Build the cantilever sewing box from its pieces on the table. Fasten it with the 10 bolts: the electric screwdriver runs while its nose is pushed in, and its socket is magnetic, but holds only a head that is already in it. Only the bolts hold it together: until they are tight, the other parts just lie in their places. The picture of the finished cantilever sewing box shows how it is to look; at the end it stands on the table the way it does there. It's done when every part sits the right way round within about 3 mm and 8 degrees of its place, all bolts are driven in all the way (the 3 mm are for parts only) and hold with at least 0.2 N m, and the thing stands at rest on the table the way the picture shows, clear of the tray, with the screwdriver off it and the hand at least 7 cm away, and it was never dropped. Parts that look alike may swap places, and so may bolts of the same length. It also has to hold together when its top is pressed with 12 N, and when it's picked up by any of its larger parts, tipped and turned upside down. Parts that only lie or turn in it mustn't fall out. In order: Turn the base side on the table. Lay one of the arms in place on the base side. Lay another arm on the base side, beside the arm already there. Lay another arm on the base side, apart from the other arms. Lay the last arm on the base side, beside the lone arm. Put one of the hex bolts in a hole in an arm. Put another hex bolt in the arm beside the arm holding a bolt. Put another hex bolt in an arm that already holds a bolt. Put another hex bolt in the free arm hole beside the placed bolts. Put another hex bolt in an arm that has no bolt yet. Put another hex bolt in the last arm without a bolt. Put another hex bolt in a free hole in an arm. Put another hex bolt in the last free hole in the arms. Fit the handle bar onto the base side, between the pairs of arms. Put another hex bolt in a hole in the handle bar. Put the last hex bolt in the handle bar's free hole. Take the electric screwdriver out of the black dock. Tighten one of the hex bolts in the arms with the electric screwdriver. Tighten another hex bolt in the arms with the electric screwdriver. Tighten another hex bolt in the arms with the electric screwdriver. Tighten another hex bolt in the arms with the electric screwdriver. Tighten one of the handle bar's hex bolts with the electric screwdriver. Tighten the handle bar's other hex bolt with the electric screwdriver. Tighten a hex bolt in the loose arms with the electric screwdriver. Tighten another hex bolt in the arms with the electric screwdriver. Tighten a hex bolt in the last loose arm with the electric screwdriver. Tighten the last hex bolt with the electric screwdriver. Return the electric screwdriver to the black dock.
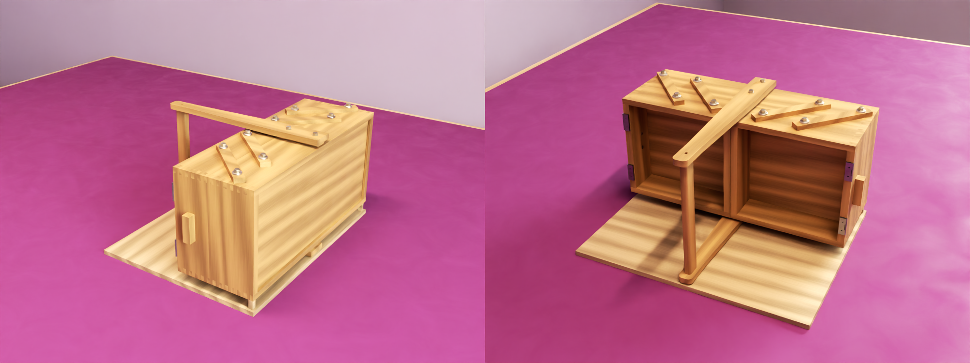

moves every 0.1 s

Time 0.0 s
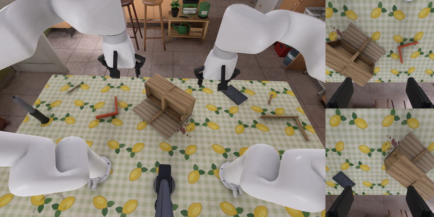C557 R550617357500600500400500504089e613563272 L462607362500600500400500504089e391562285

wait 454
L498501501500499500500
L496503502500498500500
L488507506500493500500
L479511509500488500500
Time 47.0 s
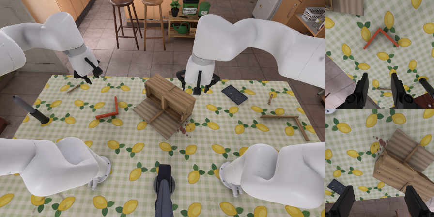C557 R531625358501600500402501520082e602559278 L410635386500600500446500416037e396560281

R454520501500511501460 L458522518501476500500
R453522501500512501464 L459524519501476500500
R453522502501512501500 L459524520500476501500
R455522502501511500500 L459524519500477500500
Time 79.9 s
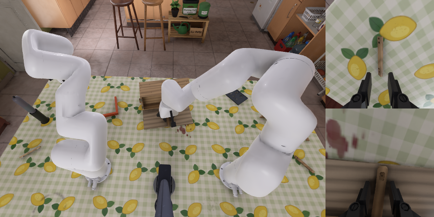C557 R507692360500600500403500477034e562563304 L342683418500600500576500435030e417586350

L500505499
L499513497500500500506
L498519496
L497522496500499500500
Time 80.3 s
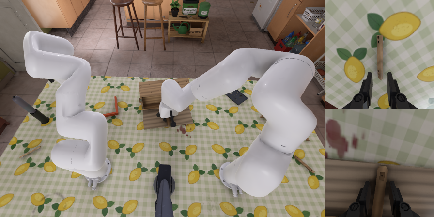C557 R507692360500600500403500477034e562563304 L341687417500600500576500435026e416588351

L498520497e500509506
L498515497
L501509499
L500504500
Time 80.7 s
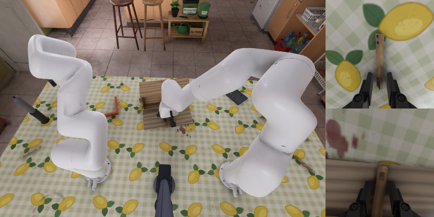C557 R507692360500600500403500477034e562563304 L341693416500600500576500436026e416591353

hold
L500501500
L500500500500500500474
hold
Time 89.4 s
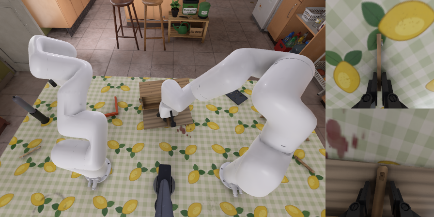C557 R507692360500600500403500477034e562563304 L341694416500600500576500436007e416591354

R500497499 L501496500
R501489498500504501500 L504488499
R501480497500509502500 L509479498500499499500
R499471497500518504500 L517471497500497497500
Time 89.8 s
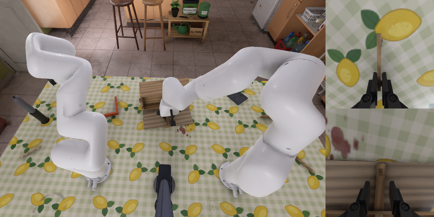C557 R507686360498600500401498486034e565561301 L343688415501600501577500436007e417588351

R499465494499528506500 L527468495499496495500
R499462494497537509500 L537471492499496494500e517478481
R499463495496541510500 L544475490499495493500
R500466496494542509500 L547481488498494493500
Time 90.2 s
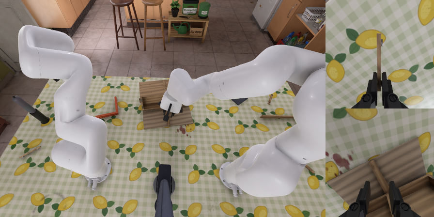C557 R507671357486599501409487538034e575557292 L359677411509600500581492442007e424578343

R499464498493542510500 L549481489498494493500
R500465500491542510500 L551482490498495493500
R500465502490542511500e524500483 L549481490498495493500e510481471
R501466504488541510500 L547482489498494493500
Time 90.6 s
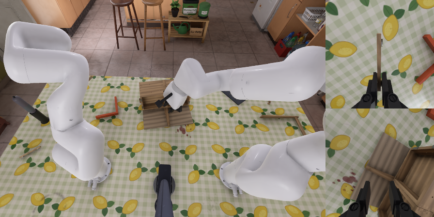C557 R507656357472596502450484585034e585556283 L379669407519598499584484449007e428569331

R503466509487541510503 L548484488498494492500
R503467512485540510500 L548485488498495493500
R503468515484540511497 L550483489498495493500e494484466
R504470518483539511500 L550482489498495493500
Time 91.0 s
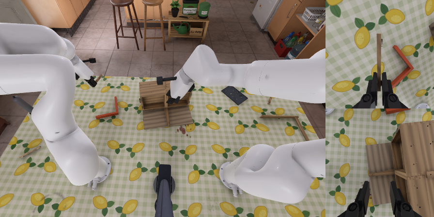C557 R508643362458591502507501600037e591557278 L400662402529596499586474456007e427562317

R504470522481539511500 L551483488498494493500
R503472524480537511500 L549483490497495493500
R502474525479536511500 L550483492497496493500
R502474527477536511500 L550481492497495493500
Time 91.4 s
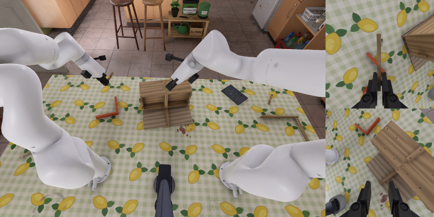C557 R509631373445584503555533577032e590557279 L421655398538593498586464464007e416557304

R503474526476535511500 L549481490498495493500
R505475526475534511500 L548481489498495493500
R505475525474533511500 L547481487497495493500
R505478523476529510500 L547482487497495493500e482503487
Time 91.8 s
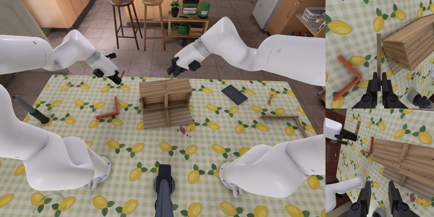C557 R511620383434575503573563526032e587556282 L441647393547588498585455472007e405558295

R504481519479524508500 L547483490497495493500
R502487513485517506500 L549484490497496493500
R502493508491510504500 L550483490497496493500
R501497503496504502500 L549481490497495492500
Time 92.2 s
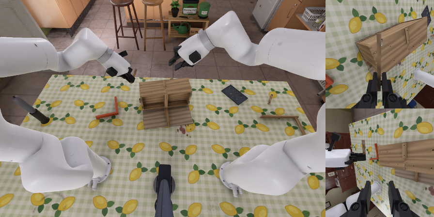C557 R512616388429571504571571497032e586556285 L461640389555583498581445480007e402558292

L549481488496495492500
R500500500 L547481488496495493500e495501499
L549481488497496493500
L549482489497496493500
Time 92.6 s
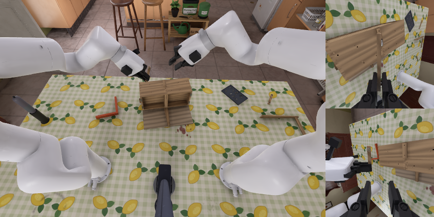C557 R512615388429571504571571497032e586556285 L481632384564577497576437488007e401558292

L548482489496496493500
L542484491496496494500
L536487493497497494500
L526491495498498496500
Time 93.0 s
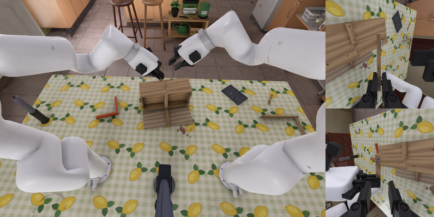C557 R512615388429571504571571497032e586556285 L497627381569572497572431495007e404558293

L514494497499498497500
L505497499
hold
L501500499
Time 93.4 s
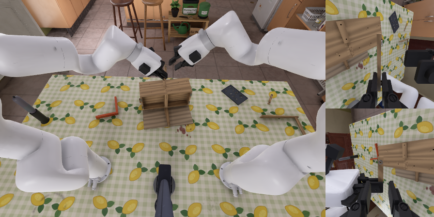C557 R512615388429571504571571497032e586556285 L501625380571570497570429497007e405558294

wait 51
R500500500500500500494
R500501500
R499502500
R495506500500500500504
R489511500500499499500
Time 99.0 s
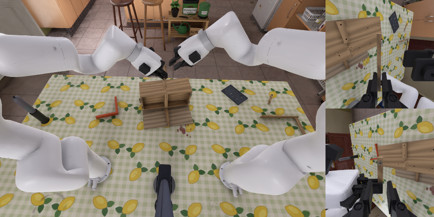C557 R512616388429571504570571497026e586556286 L501625380571570497570429497007e405558294

R486516501
R486516502500500499500
R489513502
R490509500
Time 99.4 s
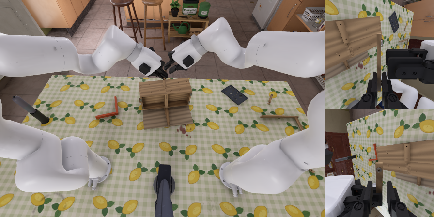C557 R506623389430572503571570497026e583556289 L501625380571570497570429497007e405558294

R495505500500500500500
R497503500
hold
hold
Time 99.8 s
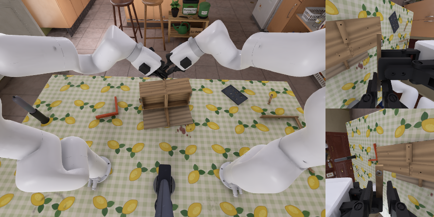C557 R504624389430572503572570497026e582557290 L501625380571570497570429497007e405558294

R500499500500500500481
hold
hold
hold
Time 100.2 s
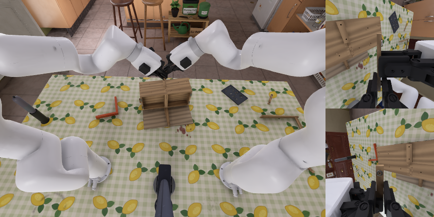C557 R504624389430572503572570497012e582557290 L501625380571570497570429497007e404558293

hold
hold
hold
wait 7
L500500500500500500519
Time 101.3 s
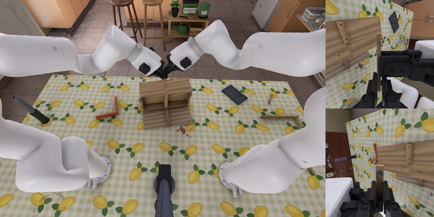C557 R504624389430572503572570497012e582557290 L501625380571570497570429497007e405558294

hold
hold
hold
hold
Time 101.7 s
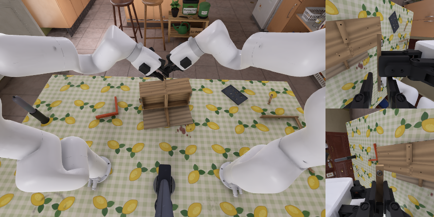C557 R504624389430572503572570497012e582557290 L501625380571570497570429497025e405558294

hold
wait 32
R500501500
R501503500 L498498500
R500506500501499499500 L493495499
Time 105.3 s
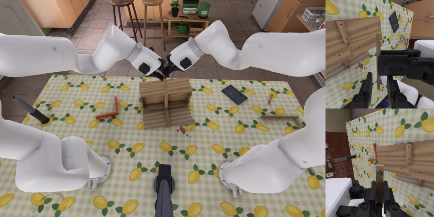C557 R504624389430572503572570497012e582557290 L500625380571570497570429497026e404558293

R498512500503497496500 L484490499498498501500
R494517500505493493500 L475487497496496502500
R490521500509488487500 L466487493494493504500
R487521501512484482500 L457491490491491506500e476508478
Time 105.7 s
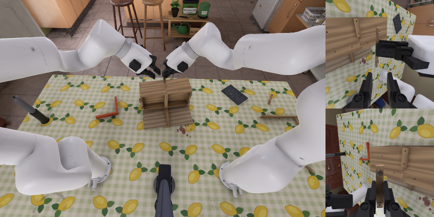C557 R502632389440580502580559514012e579557293 L488620378568573498573432507026e398559288

R483519501513480478500 L453499487489489506500
R484517503512478478500 L452507486488487507504
R482516502510476477500 L453512483488487507500
R482519502508475477500 L453514481489487507500
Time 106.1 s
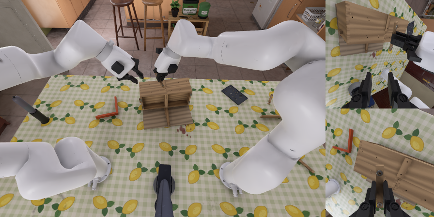C557 R495640390468595500583528548012e572559300 L469622372562578498575441531031e390563277

R482520501506475477500 L452517481489486507500
R485521502505476479500 L452517481489486508500
R488520500503479482500 L453518481489486508500e500512471
R493517501501485487500 L455519480490486507500
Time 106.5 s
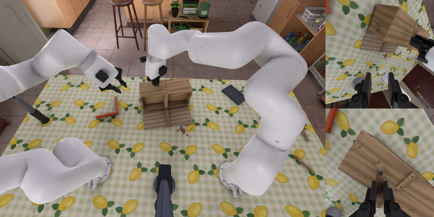C557 R490647390493600500570505571012e560565309 L452628365556583498572453551030e389568263

R496510501500492493500 L453518480490485507500
R498506500500497497500 L453517480491486507500
L453517482491485507500
L455517483491485507500
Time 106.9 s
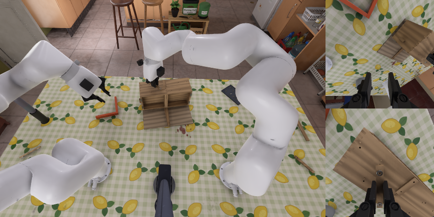C557 R488650390500600500565500576012e557567312 L430637356547588499561468573030e393573252

L455518482491485508500e516506483
R500500500 L455518482492485508500
L452519481492484507500
L453518481493484507500
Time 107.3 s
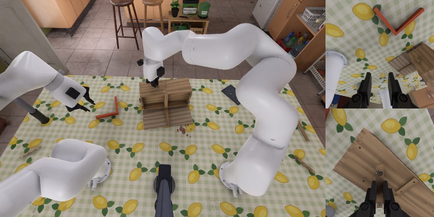C557 R488650391500600500565500576012e557567311 L411644348539592499545482588030e400575245

L453518481494483507500
L456517482494484507500e520499496
L456517483494484507500
L456517483494483507500
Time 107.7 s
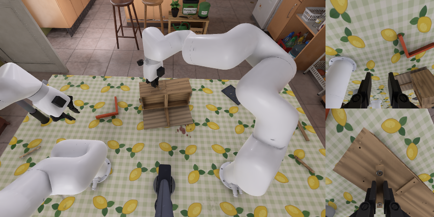C557 R488650390500600500565500576012e557567311 L392651341531595499524493597030e409574243

L455515481495483507500e516494505
L453514480495483508500
L454515481496484508500
L455518482496484507500
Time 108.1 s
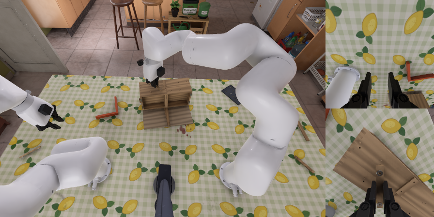C557 R488650390500600500565500576012e557567311 L375657334523597499503500600030e416571246

L453518482497483507500e504487518
L453517483497483507500
L451516483497482507500
L452516484498483507500
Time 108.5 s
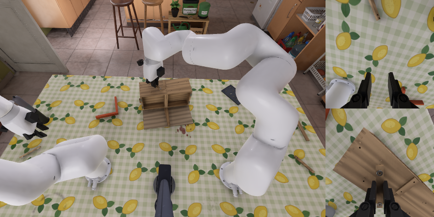C557 R488650390500600500565500576012e557567311 L354665326513599499475504597030e416565255

L452516483499482508500e492488526
L455519482499482508500
L459523484499483507500
L462527485499484506500
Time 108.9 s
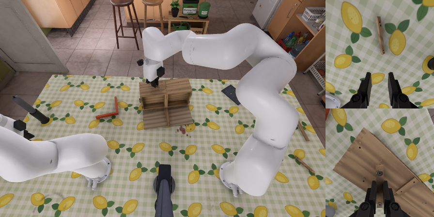C557 R488650390500600500565500576012e557567311 L336673319505600500451503587030e412560268

L470529489500488505500
L479526492501492505500
L488518496500495504500
L494510499
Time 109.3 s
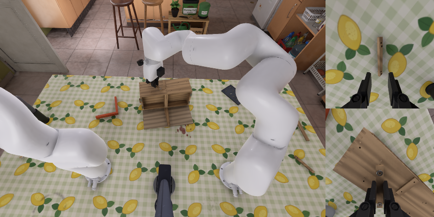C557 R488650390500600500565500576012e557567311 L329682315501600500442501582030e406557286

L498504501
hold
hold
hold
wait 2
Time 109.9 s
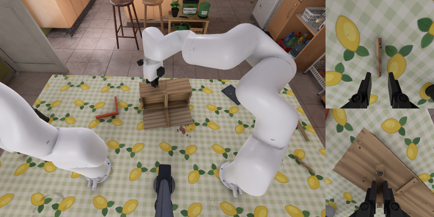C557 R488650390500600500565500576012e557567311 L328683316500600500442500582030e406557289

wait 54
R500501500
R500502501
R500506501
R500510502499500499500
R500510501
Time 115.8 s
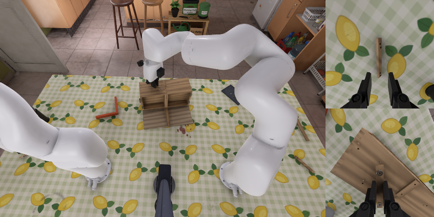C557 R488652391500600500565500576012e556568312 L328683316500600500442500582030e406557289

R499508501
R499504501
hold
R500501499
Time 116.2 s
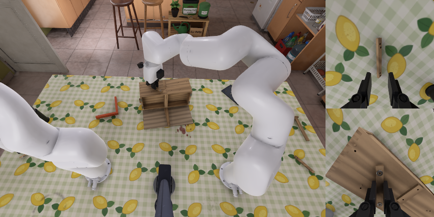C557 R488655391501600499565500576012e556568313 L328683316500600500442500582030e406557289

R500501499
hold
R500501500
R500502500
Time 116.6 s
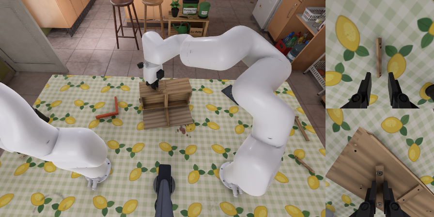C557 R488655391501600499565500576012e556568313 L328683316500600500442500582030e406557289

hold
R500502499
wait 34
R501502499500500500514
R501502499500500500510
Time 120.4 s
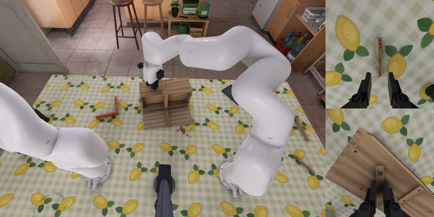C557 R488655391501600499565500576012e556568313 L328683316500600500442500582030e406557289

hold
hold
hold
hold
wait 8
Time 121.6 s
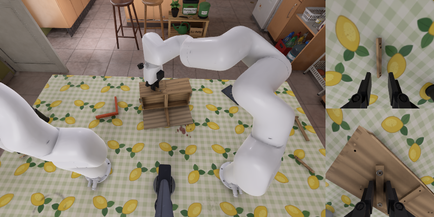C557 R488656391501600499565500576022e556568313 L328683316500600500442500582030e406557289

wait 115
L500500500500500500496
L500501500
L501503501
L503508502
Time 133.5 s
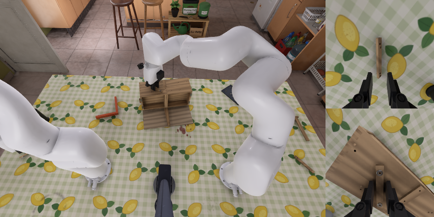C557 R488656391501600499565500576022e556568313 L329684316500600500442500582026e406557290

L505515502
L506519502
L505520502
L503517501
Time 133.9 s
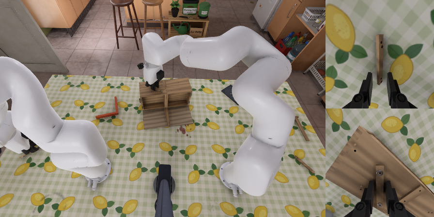C557 R488656391501600499565500576022e556568313 L331691317500600500442500582026e406559306

L502512502
L500506501
L500502500
hold
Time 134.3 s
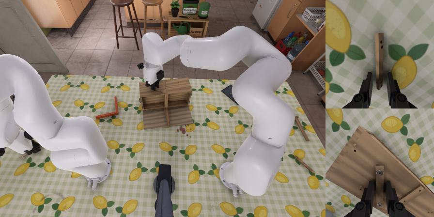C557 R488656391501600499565500576022e556568313 L331694317500600500442500582026e404560310

hold
L500500500500500500474
hold
hold
hold
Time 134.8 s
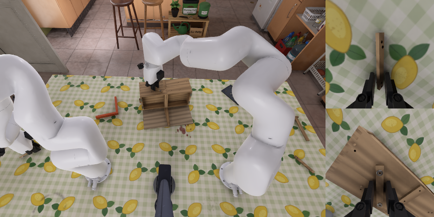C557 R488656391501600499565500576022e556568313 L331694317500600500442500582018e404560311

hold
hold
hold
hold
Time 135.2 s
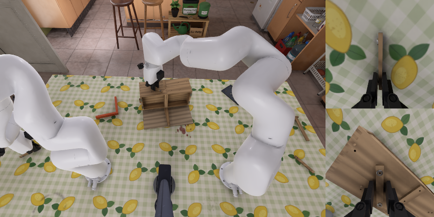C557 R488656391501600499565500576022e556568313 L331694317500600500442500582007e404560310

hold
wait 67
L500498500
L501495501
L503489502500499500500
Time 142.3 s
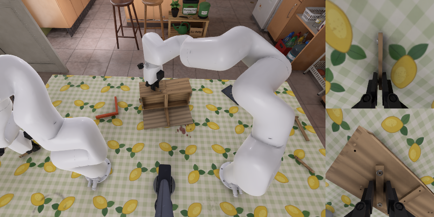C557 R488656391501600499565500576022e556568313 L331693317500600500442500582007e405560309

L506484503
L508483504500498498500e500493437
L515482506500497496500
L524475508500496495500
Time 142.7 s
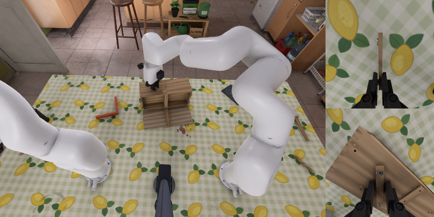C557 R488656391501600499565500576022e556568313 L335686319502600500440501580007e406558285

L532471510499495496500
L541475513499494494500
L547480516498493493500
L548483518498493492500
